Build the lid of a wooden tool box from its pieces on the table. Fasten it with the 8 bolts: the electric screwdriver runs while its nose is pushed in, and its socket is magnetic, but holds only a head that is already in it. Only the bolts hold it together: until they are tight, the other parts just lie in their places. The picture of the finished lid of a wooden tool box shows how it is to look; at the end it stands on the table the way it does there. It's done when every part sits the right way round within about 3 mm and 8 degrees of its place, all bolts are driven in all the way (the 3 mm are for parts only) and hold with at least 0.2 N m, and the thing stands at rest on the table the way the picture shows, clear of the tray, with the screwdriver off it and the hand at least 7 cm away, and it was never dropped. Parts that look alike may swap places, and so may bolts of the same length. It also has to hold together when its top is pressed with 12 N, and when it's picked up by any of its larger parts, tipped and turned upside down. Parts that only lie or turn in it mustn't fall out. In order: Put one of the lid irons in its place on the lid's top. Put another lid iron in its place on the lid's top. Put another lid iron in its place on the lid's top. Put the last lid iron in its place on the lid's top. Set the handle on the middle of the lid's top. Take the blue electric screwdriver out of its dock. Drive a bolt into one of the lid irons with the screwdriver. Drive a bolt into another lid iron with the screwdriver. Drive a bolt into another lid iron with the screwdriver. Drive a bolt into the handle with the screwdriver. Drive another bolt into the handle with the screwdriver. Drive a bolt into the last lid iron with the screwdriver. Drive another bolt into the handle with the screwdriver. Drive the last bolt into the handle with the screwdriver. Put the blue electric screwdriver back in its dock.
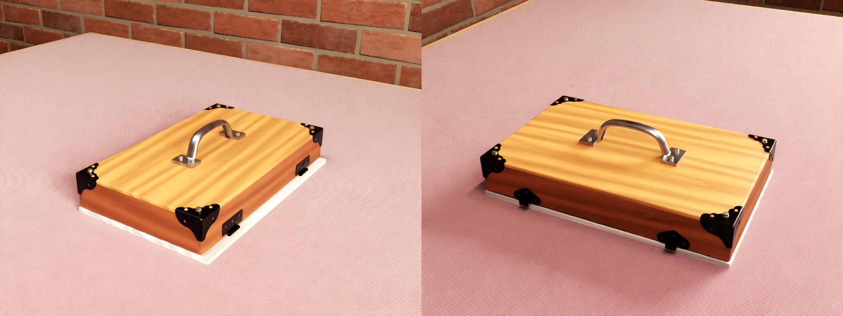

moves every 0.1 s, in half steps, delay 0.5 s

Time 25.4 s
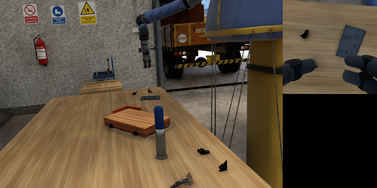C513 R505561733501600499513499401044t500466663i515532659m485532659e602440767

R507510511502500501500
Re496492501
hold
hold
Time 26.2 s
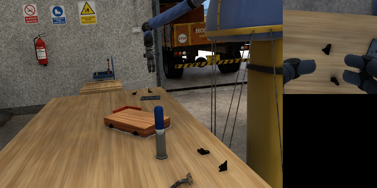C513 R513573756500600500513500401046t500465659i515533660m485533660e610439767

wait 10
Rt500499501i500502502m500502502
R500504498500494500500t500495505i500505506m500505506
R494514499500482500500t500497503i500503503m500503503e469484501
R488532501500462500500t500496507i500508512m500508512
R484552502500440500500t500491514i500507512m500507512
R484562502500424502500t500493510i500507511m500507511
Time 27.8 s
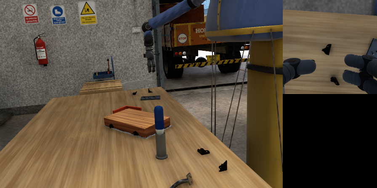C513 R513573756500600500513500401046t500465659i515533660m485533660e610439767

R486564501500416502500t500491508i500507506m500507506
R492558500500424502500i500506503m500506503
R496550499500440502500
R500536498500460502500
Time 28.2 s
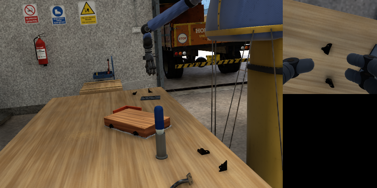C513 R511579756501600500533499406058t500460665i515541669m485541669e604436767

R501522498500478502500t500498500
R501508498500490502500
hold
hold
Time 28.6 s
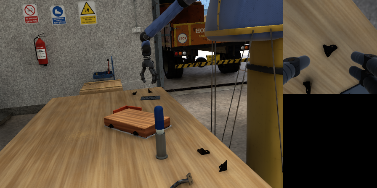C513 R507593757501600500579499439077t500450676i515549678m485549678e591435766

R502496500
hold
hold
hold
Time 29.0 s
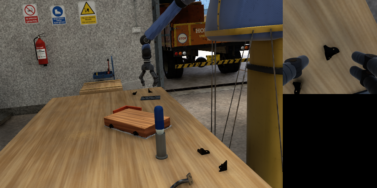C513 R507598757500600500588500452080t500448676i515550678m485550678e586436765

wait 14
R503498495
R509502486
R516506472
R522508460
R523512456
R522516460
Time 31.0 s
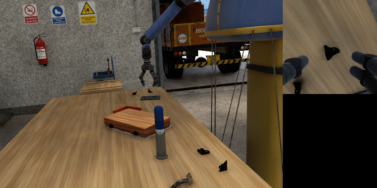C513 R507598757500600500587500451080t500448676i515550678m485550678e586436765

R518518469
R511520485
R507522496
R507514504
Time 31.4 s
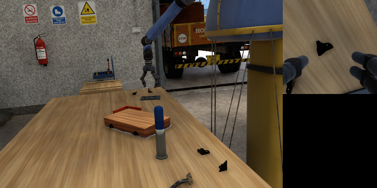C513 R510600751500600500587500451080t500448676i515550678m485550678e586436765

R510504508
R511496510
R511490510
R511488512
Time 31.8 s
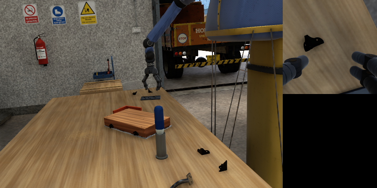C513 R513605746500600500587500451080t500448676i515550678m485550678e584436765

R513488511
R512490509
R512492509
R513492511
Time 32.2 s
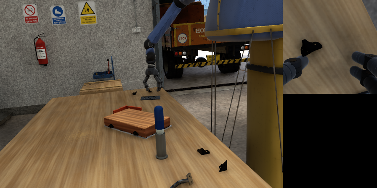C513 R515607748500600500587500451080t500448676i515550678m485550678e584437765

R513494511
R513496511e498494500
R513496511
R513496511
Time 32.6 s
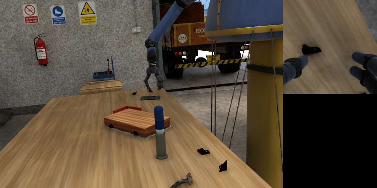C513 R517605750500600500587500451080t500448676i515550678m485550678e588436765

R513498511
R513498511
R512494509t500501500i500499500m500499500
R507484504t500505500i500496500m500496500
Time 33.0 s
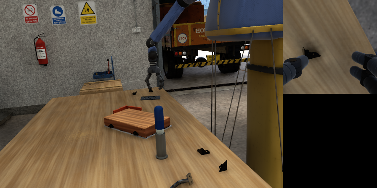C513 R519604753500600500587500451080t500448676i515550678m485550678e590435766

R504474501t500510500i500492500m500492500
R502472500t500519498i500485499m500485499
R502478500t500528494i500477496m500477496e500492500
R501486498t500524494i500480496m500480496
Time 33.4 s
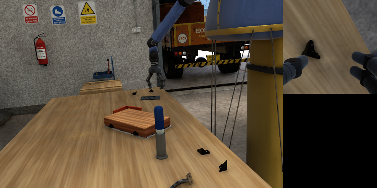C513 R521605756500600500587500451080t500448676i515550678m485550678e592435766

Rt500515494i500487496m500487496
Rt500505496i500495497m500495497
Ri500499498m500499498
Rt500499498i500500498m500500498
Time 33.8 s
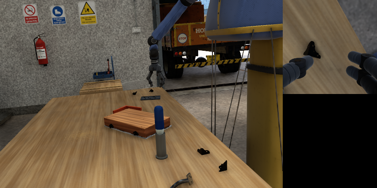C513 R522600757500600500587500451056t500462675i515540678m485540678e596434766

R501496498500502500500t500499498i500500498m500500498
R500492500500512500500i500500498m500500498
R497488503500524500500t500500498i500500498m500500498
R493484504500542500500t500500498i500500498m500500498
R491484504500558500500t500500498i500500498m500500498
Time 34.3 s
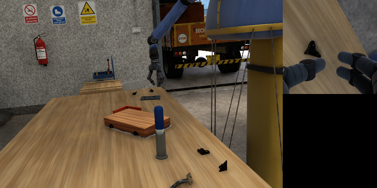C513 R522600757500600500587500451020t500481668i515523672m485523672e597433767

R489486507500574500500
R488490509500584500500t500500499i500500499m500500499
R488494509502590500500t500500499i500500499m500500499
R487498507502592500500t500483501i500510492m500510492
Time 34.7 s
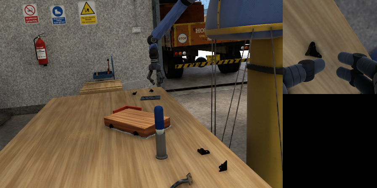C513 R521599757500600500583500444021t500480666i515523670m485523670e597433767

R489502507500592500500t500484496i500512493m500512493
R489506507500592500500i500510494m500510494
R491508506500592500500t500495496
R491508504500590500500i500501499m500501499
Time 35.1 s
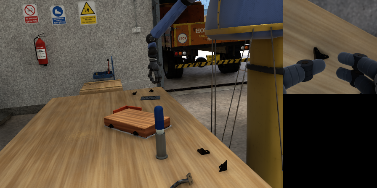C513 R519596759500600500543500410020t500481664i515523668m485523668e596432767

R495510505500590500500t500500499
R495512503500592502500
R496514501502590501500
R498516500500584500500
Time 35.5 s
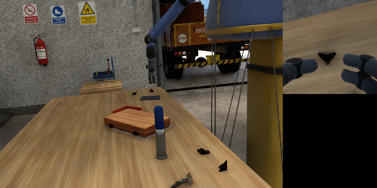C513 R516598761500600500475500403044t500466661i515532661m485532661e593433766

R499516502500574500500
R499516502500562500500
R498512499500542500500
R500508498500524500500
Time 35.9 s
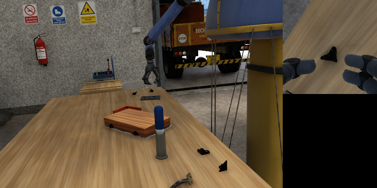C513 R514601763500600500419500441046t500465659i515533660m485533660e589433766

R502502500500510502500
hold
hold
hold
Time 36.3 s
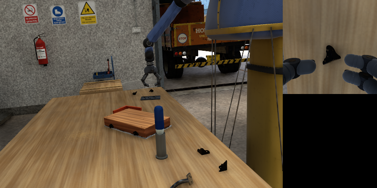C513 R513605763501600500400501493046t500465659i515533660m485533660e585435765

hold
hold
hold
hold
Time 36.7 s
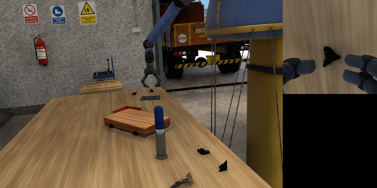C513 R513607763500600500400500505046t500465659i515533660m485533660e583435765

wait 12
Rt500501500i500499500m500499500
R501500498i500498499m500498499
R501502498500502500500t500503499i500496499m500496499
R504504499t500509497i500491498m500491498
R504506499t500503500i500498501m500498501
R503508497t500502500i500500501m500500501
R501508498502502500500t500497501
R501508498t500498501
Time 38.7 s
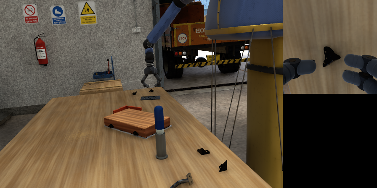C513 R513607763500600500400500504045t500466659i515533660m485533660e583435765

R501508498t500499501
R503506497
R503506497
R504508499
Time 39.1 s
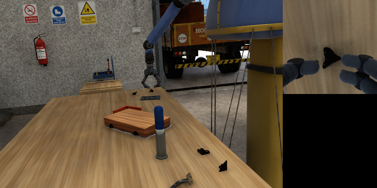C513 R513609763500600500400500505035t500471658i515528660m485528660e582436764

R502508500
R502508500
R501508498t500501500i500499500m500499500
R501508498
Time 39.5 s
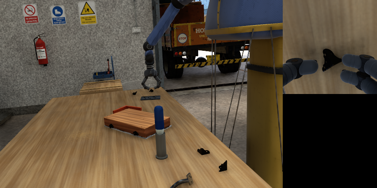C513 R513611763501600500400501506038t500469659i515529660m485529660e580437764

R501506498
R501506498
R501506498
R501506498
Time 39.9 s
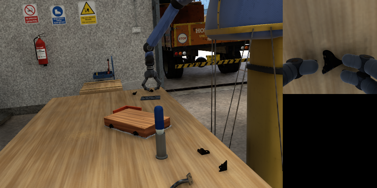C513 R513614763501600500400501506038t500469659i515529660m485529660e578438763

R501496498
Ri500501501m500501501
hold
hold
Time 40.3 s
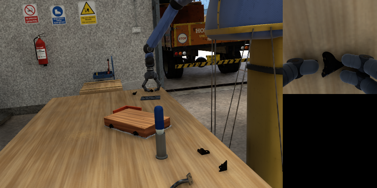C513 R513616763501600500400501506036t500470659i515529660m485529660e576439763

hold
hold
Rt500505499i500495500m500495500
Rt500505500
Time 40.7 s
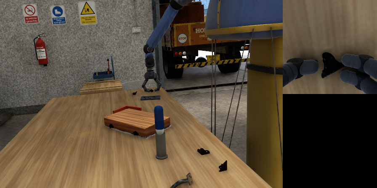C513 R513616763501600500400500506036t500470659i515528660m485528660e576439763

Rt500511500i500489500m500489500
Rt500502499i500498499m500498499
Rt500507496i500494497m500494497
Rt500511493i500491495m500491495
Rm500490496
Rt500508497i500493498
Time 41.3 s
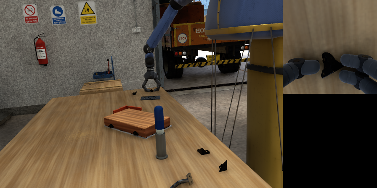C513 R513616763500600500400500506030t500473659i515526660m485526660e576439763

Rt500507498i500493498m500493498
Ri500492498m500492498
Rt500509497i500491497m500491497
Rt500510496i500490496m500490496
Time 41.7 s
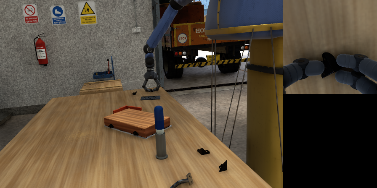C513 R513616763501600500400501506014t500482655i515518658m485518658e576439763

Ri500490495m500490496
Rt500508497i500490495m500490496
hold
Rm500490495
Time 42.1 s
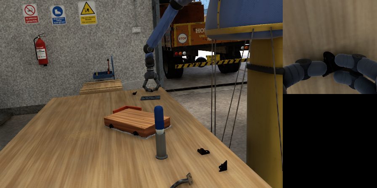C513 R513616763500600500400500506011t500483655i515517659m485517658e576439763

hold
hold
hold
Rt500507498
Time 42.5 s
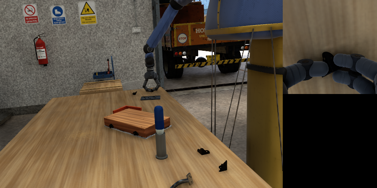C513 R513616763501600500400501506007t500486654i515515659m485515659e576439763

Ri500490494
Rm500489494
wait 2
R504496499
R504492499
R501486498t500507498i500490494
R501480494t500506499i500491495m500490494
R498470482498494500500t500503501i500493496m500492495
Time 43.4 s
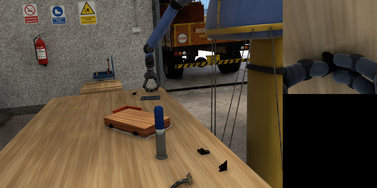C513 R513616763501600501400500506006t500486655i515515659m485515659e576439763

R492464465498484500500t500501502i500495497m500493496
R486460442496464501500t500499502i500497497m500495496
R481460418494442501500i500497498m500496496
R476464395493418504500i500498498m500497497
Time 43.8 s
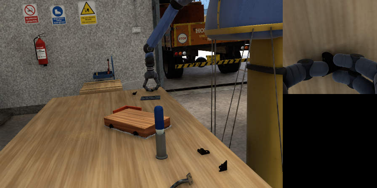C513 R513615763500600500400500506006t500486655i515515659m485515660e577439763

R471468382493400504500t500500501i500499500m500498498
R471472375491390506500
R471474373490386509500t500501500
R473480375490388511500t500500499i500500501e450508487
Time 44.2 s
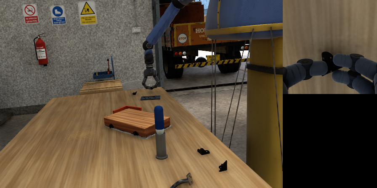C513 R511608756500600499400500492007t500485657i515514659m485515660e581436764

R470482371491386512500
R469482374489388515500
R470486371490388517500t500501500m500499500e433512478
R468488372490388519500
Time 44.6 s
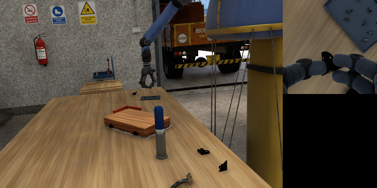C513 R505601732499600493430494429008t500484658i515514658m485515659e578437763

R466486370489386523500t500502500i500499500
R470490371489388523500m500498500
R470492371490388527500e419510461
R468492372488390529500
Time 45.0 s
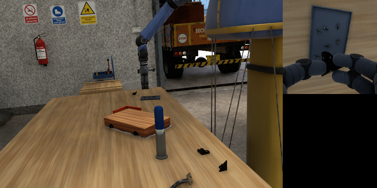C513 R498598704499599485507485401008t500483657i515514659m485515659e567439760

R471494373489390531500t500502499m500498499
R473498375489392533500i500498500e418512449
R471498375490392535500
R469498374490392537500
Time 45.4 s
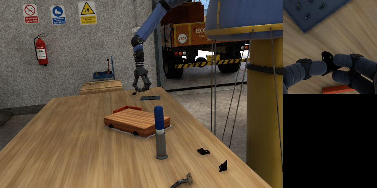C513 R491596676500597478581487442008t500484658i515514659m485515660e551441754

R471502375488396538500i500498499e419512435
R474502381488402538500
R476504388490410537500
R478508405491426533500e453534449
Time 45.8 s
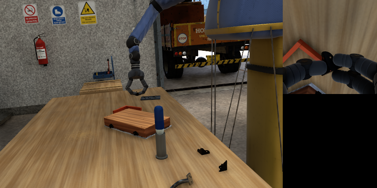C513 R484596648500595470598507521008t500484658i515514660m485514660e532443743

R481510418494442526500
R488512437496464517500
R489508453496480511500
R493506471
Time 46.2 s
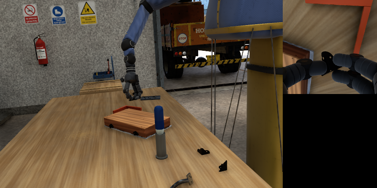C513 R478596621501593463549532581008t500484658i515514660m485514660e514445728

R498502484
hold
hold
R501496498
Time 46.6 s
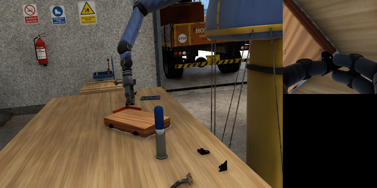C513 R474599604501591459503541591008t500484658i515514660m485514660e504450717

hold
hold
hold
R502498500
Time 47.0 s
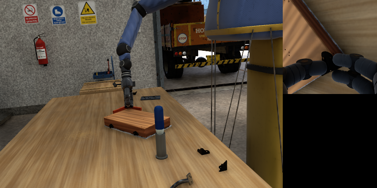C513 R473600599501591458499542591008t500484658i515514660m485514660e502452714

hold
hold
hold
hold
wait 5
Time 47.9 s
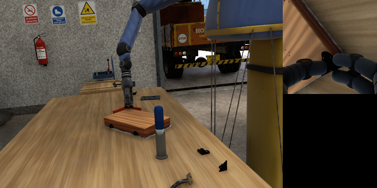C513 R473600600501591458499542591007t500484657i515514660m485514660e502452714

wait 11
Rt500502500
hold
hold
hold
Rt500502499
hold
hold
Rm500497498
hold
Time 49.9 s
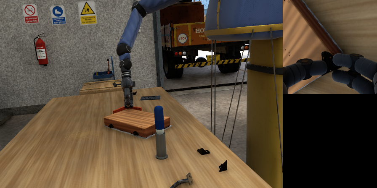C513 R473600599501591458499542591007t500484658i515514660m485515660e502452714

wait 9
R502500500
R502502500501500498500
R502504500
R502504500501500498500
R502506500
R502504500502500500500
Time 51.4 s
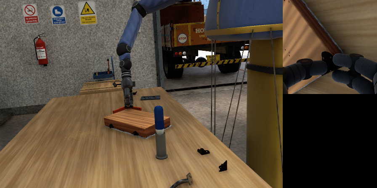C513 R473600600501591458499542591007t500485658i515514660m485515660e502452714

R502502500
R502502500
R501502498
R501502498
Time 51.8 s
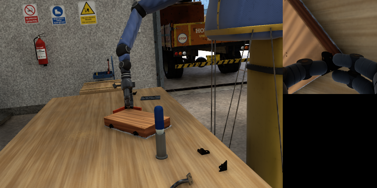C513 R473602600502591459500541591007t500485658i515514660m485515660e501453714

R502502500
R502502500
R502496500m500497499
hold
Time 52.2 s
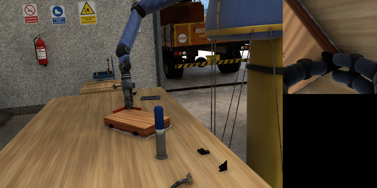C513 R473603600503591459500541591007t500485658i515514660m485515660e501453713

hold
hold
hold
hold
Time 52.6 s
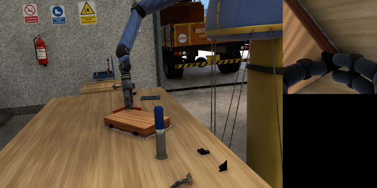C513 R473604600503591459500541591007t500484657i515514660m485514660e501454713

Rt500501500i500499500m500499499
R503496497t500501500i500499500m500499500
R503496495t500498500i500501500m500501500
R501496494t500497500i500503500m500503500
R500498492t500499500i500501500m500501500
R502498491t500498500i500502500m500502500
R503500493t500494500i500508500m500508500
